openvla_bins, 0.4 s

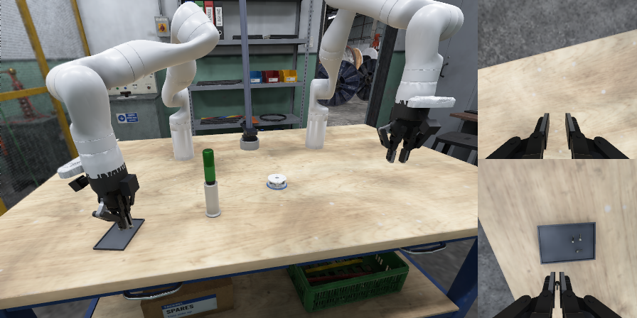R -277 145 537, 4 89 46, 13 -46 88, 6. L 439 -15 613, 3 91 40, -100 -1 9, 24. Camera 415, -2 -91 -40

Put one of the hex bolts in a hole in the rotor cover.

174 124 128 141 43 73 1 128 128 128 128 128 128 72
